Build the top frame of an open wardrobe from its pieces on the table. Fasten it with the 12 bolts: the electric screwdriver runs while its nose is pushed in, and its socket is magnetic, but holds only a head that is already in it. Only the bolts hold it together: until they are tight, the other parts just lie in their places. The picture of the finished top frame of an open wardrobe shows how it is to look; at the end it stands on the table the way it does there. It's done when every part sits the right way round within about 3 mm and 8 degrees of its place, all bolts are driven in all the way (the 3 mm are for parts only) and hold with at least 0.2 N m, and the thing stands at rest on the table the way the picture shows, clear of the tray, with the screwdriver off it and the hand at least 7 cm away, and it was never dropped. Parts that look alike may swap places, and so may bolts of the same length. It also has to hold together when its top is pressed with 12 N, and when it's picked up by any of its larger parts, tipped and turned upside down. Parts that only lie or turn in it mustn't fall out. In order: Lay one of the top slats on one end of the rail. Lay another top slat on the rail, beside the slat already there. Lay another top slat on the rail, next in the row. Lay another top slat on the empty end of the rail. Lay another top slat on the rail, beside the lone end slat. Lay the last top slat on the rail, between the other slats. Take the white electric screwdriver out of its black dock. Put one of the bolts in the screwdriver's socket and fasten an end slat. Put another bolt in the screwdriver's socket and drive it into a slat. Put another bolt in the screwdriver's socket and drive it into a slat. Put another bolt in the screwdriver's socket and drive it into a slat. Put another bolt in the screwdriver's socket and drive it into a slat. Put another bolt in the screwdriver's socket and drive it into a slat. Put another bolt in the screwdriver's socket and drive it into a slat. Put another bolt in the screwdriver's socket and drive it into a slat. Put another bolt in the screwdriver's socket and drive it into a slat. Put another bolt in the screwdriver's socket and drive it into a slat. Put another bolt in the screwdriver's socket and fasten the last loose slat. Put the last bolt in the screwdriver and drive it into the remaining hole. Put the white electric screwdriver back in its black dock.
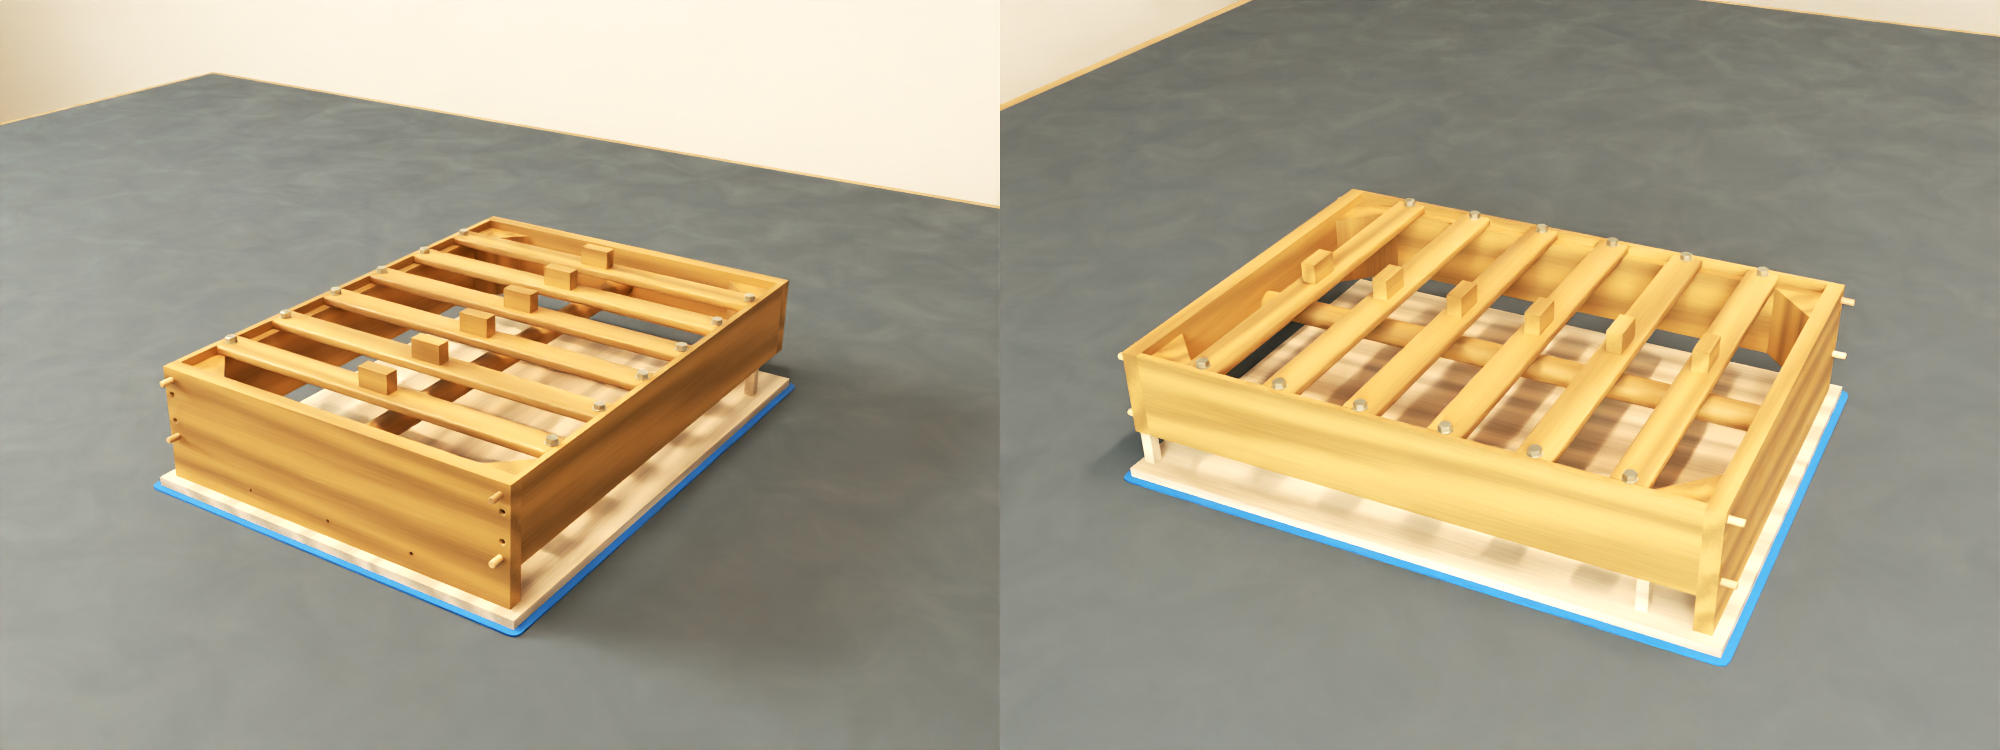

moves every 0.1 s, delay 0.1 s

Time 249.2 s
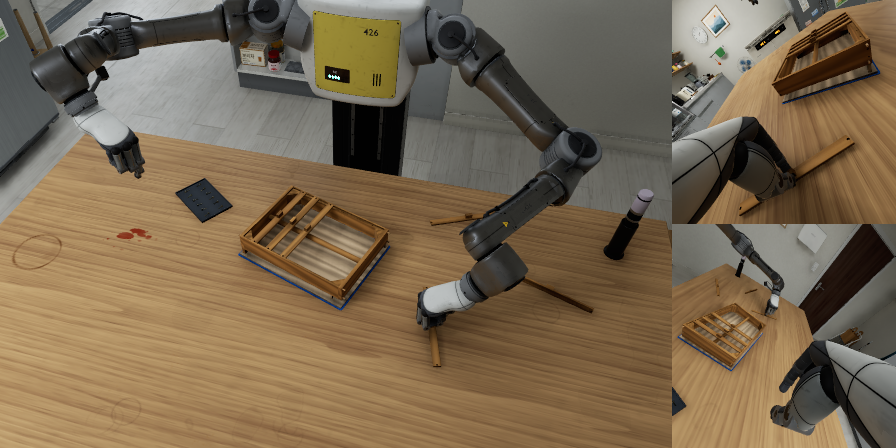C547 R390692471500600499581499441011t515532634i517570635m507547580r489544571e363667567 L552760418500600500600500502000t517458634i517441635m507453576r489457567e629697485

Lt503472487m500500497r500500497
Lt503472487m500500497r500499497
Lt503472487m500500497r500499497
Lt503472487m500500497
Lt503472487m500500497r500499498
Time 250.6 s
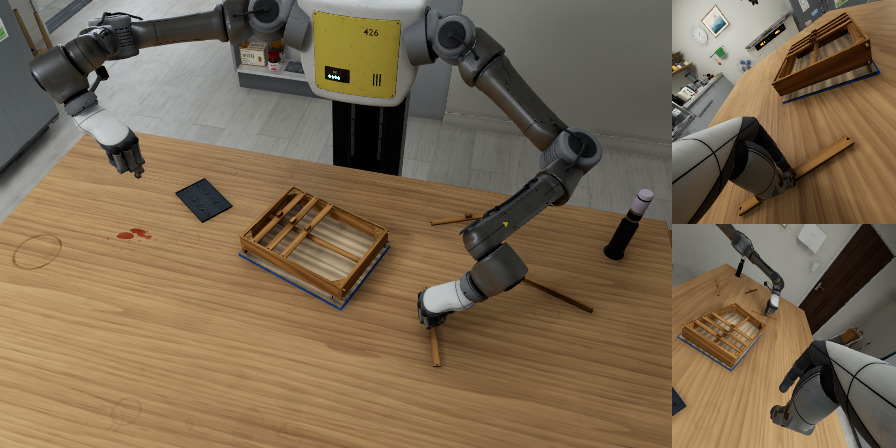C547 R390692471500600499581499441011t515532634i517570635m507547580r489544571e363667567 L552760418500600500600500502000t517458634i517440635m507451568r488453560e629697485

L498481503500501500500t503472487
L494473507500503500500t503472487
L488469512500506501500t503472487
L482464517500509502500t503472487
L478461521500511502500t503472487
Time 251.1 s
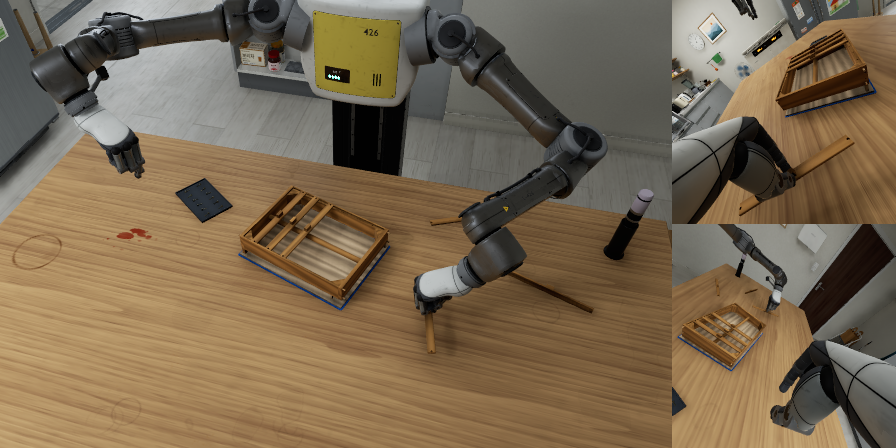C547 R390692471500600499581499441011t515532634i517570635m507547580r489544571e363667567 L548749421499600500600501496000t517458634i517440635m507451568r488453560e631693484

L474463525501512501500t503472487
L471469528501513501500t503472487e490490489
L466480532501513502500t503472487
L464491535501513502500t503472487
L462499537501513502500t503472487
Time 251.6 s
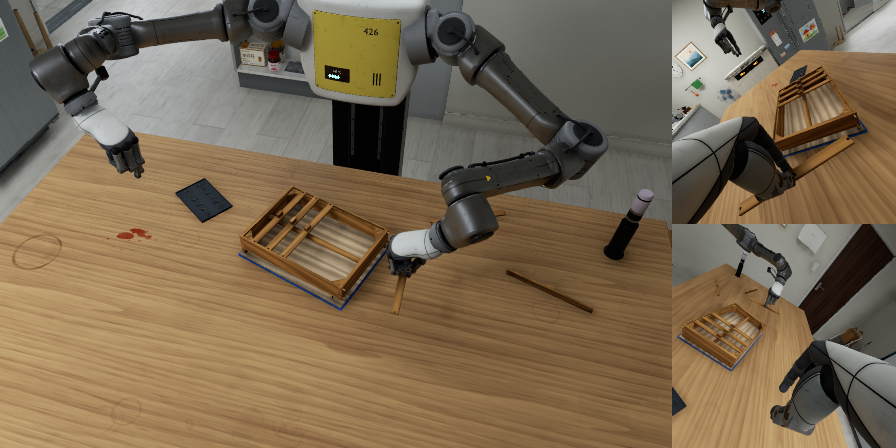C547 R390692471500600499581499441011t515532634i517570635m507547580r489544571e363667567 L533734435497600500597503475000t517458634i517440635m507451568r488453560e628688480

L463502536501512502500t503472487
L463503536501512502500t503472487
L464503535501512502500t503472487
L467502532501511502500t503472487
L473504526501509502500t503472487
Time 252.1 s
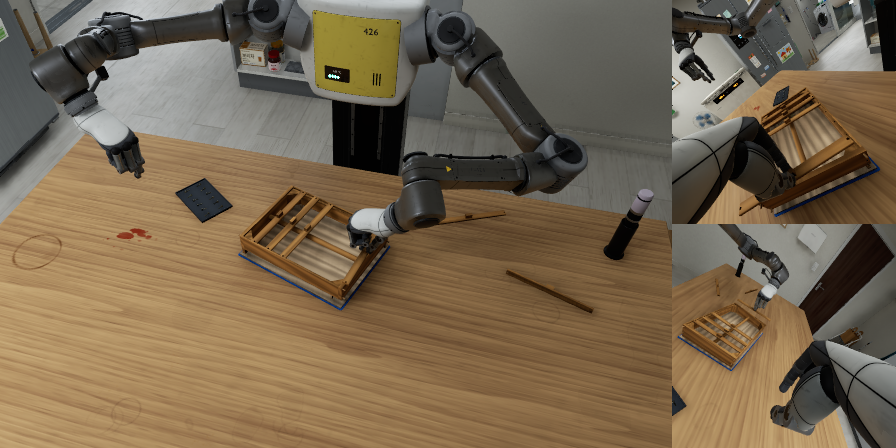C547 R389692471500600499581499441011t515532634i517570635m507547580r489544571e363667567 L514736453494600502589506454000t517458634i518440635m507451568r488453560e618694475

L483508517501506501500t503472487
L492511509t503472487
L498508504t503472487
Lt503472487
Lt503472487
